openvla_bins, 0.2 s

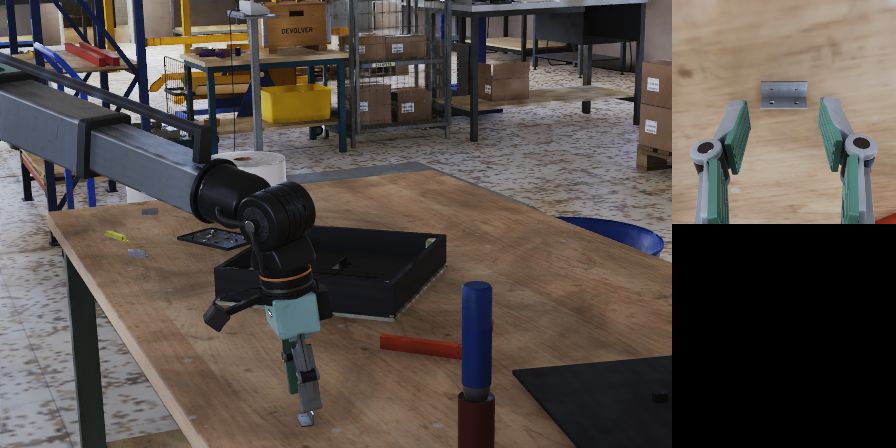R -40 207 1390, 13 95 28, -28 -23 93, 49. Base. Camera 583, -2 -97 -25

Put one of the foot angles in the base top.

127 131 129 134 137 109 130 128 128 128
